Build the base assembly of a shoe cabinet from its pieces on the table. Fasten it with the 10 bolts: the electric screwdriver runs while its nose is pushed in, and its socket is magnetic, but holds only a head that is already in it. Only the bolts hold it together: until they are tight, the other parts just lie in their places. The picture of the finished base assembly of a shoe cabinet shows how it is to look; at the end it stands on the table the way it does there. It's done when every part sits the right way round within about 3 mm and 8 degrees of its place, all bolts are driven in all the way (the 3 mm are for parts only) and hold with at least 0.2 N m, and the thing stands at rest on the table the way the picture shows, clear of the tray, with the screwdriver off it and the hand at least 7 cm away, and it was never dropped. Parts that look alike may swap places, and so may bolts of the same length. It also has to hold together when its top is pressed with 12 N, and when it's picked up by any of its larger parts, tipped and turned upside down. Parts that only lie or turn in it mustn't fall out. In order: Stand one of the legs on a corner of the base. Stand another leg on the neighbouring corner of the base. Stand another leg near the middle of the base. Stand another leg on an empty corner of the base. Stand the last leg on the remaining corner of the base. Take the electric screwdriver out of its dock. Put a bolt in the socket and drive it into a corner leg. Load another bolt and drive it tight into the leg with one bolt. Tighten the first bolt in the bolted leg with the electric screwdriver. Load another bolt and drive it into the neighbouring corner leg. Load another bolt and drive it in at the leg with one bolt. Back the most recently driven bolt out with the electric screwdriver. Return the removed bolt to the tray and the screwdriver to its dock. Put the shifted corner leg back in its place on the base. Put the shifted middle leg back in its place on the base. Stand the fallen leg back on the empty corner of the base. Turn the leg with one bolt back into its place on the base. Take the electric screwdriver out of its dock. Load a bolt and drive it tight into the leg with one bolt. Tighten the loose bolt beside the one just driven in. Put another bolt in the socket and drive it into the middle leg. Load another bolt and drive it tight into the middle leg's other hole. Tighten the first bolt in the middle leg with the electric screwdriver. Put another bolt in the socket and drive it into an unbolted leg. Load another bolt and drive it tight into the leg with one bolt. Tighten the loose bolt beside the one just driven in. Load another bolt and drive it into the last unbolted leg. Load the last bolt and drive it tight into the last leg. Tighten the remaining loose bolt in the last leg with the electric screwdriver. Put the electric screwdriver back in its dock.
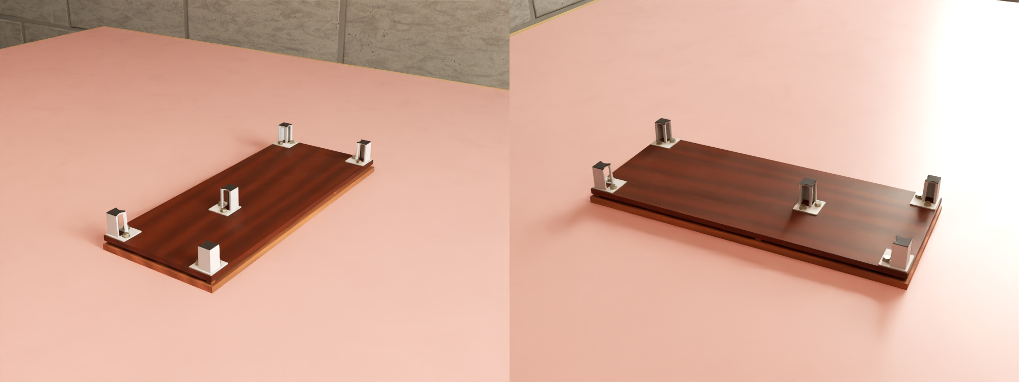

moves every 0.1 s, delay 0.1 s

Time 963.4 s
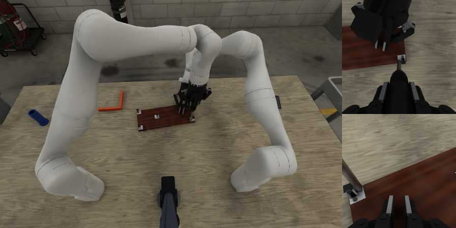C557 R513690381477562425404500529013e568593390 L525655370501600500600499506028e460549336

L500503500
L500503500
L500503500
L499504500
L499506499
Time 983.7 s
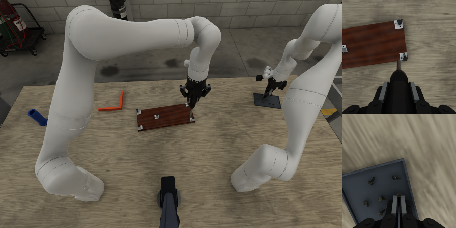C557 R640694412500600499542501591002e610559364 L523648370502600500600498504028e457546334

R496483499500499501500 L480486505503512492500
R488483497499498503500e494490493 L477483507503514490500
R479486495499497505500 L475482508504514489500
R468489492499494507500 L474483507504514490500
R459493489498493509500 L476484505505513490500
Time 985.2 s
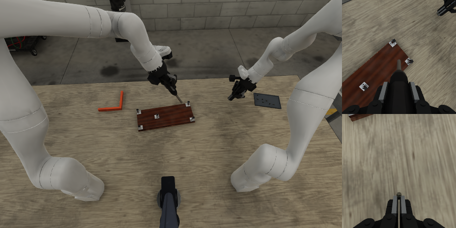C557 R579680397458590490505514599002e607548354 L498636378541591508580468450028e412530324

R448496488502492513500
R448497489502493513500e504507507
R447496489502493513500
R447496487502493513500
R448496487503494513500
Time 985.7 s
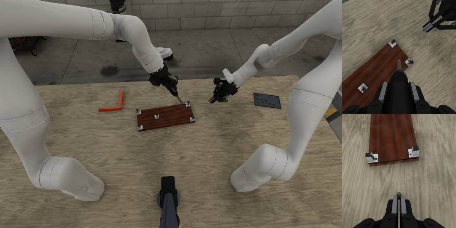C557 R551678391440578485488510599002e609551357 L498638379541591508580468450028e413530325

R451496488504495512500
R454498489503495511500
R459501490503496510500
R466505491502498507500
R475506494501499504500e499512512
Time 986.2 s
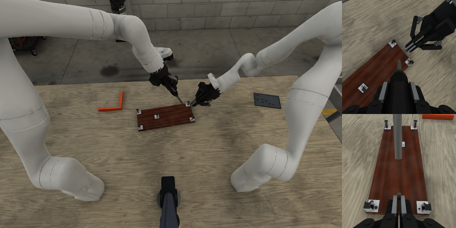C557 R526677384427566483477501597002e613559363 L498638379541591508580468450028e413530325

R485506497
R493505498
R497503499
hold
hold
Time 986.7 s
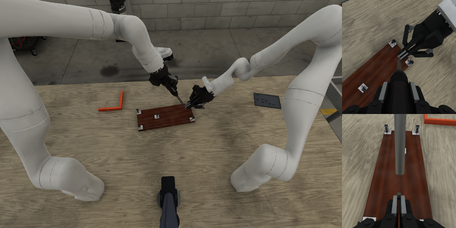C557 R520680383426565483477500597002e612563367 L498638379541591508580468450028e413530325

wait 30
L501500500
L501502500
L502504500
L503505501
L504507500
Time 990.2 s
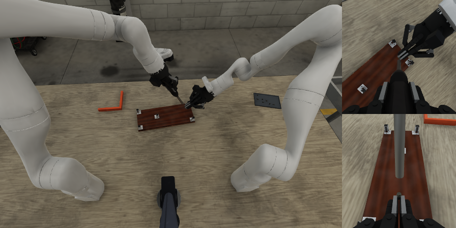C557 R520680383426565483477500597002e612563367 L499639379541591508580468450028e413530326

L505509500
L504509500
L503507501
L502504501
L503503500
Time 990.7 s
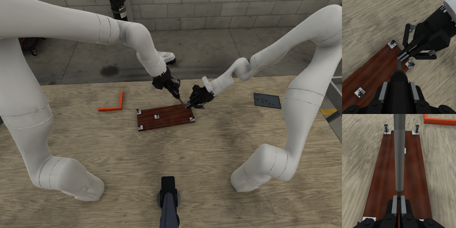C557 R520680383426565483477500597002e612563367 L501643379541591508581468450028e415532329

L502502501
L501502500
L500501500
L501500499501501500500
L501500500504509501500
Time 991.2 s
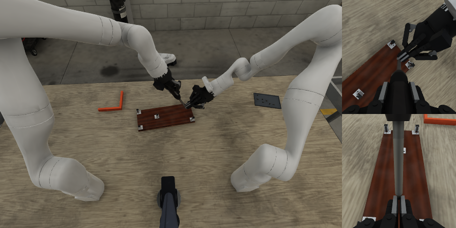C557 R520680383426565483477500597002e612563367 L502645379541591508580468450028e416532330

R500499500 L501500499508519502500
L500500500510524502500
L499500500511525502500
L500500501511524502500
L500499501510523502500
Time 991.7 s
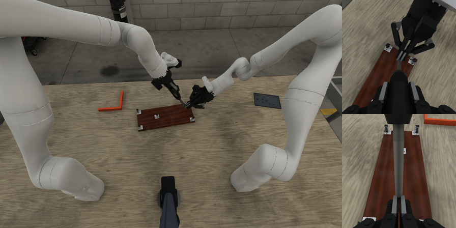C557 R520680383426565483477500597002e612563367 L502645379541591508557482420028e413534332

L500499501508519502500
L500499500506513501500
L500499500500499500500
L500499500493484499500
L500499500490477498500
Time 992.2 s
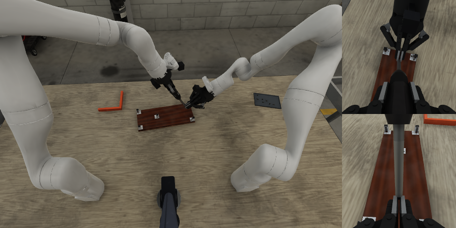C557 R520680383426565483477500597002e612563367 L502645379541591508542489410028e411535335

L499499500489475497500
L500499501489475498500
L500499501490475498500e506497495
L500499500490476498500
L499500500490476497500
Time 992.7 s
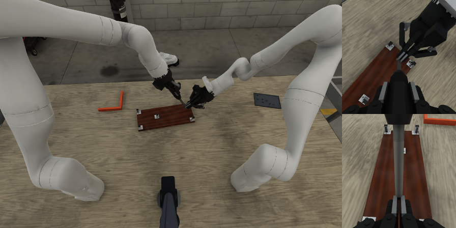C557 R520680383426565483477500597002e612563367 L502645379541591508576471442028e415533332

L499500500489476498500
L500499500490475498500
L499500500490475498500
L499500500490477498500
L499500500493485499500
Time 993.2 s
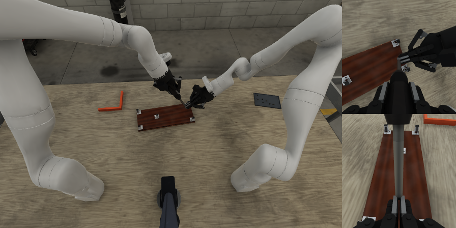C557 R520680383426565483477500597002e612563367 L502645379542590509590459488028e418532328

L500500500
hold
hold
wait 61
R500500500500500501514
R500500500500500501507
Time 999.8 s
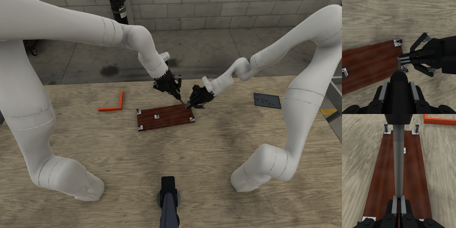C557 R520680383426565483477500597002e612563367 L502645379542590509591458497028e419532328

R500500500500500500500
hold
hold
hold
R501500500 L500498500
R504498501 L499496499
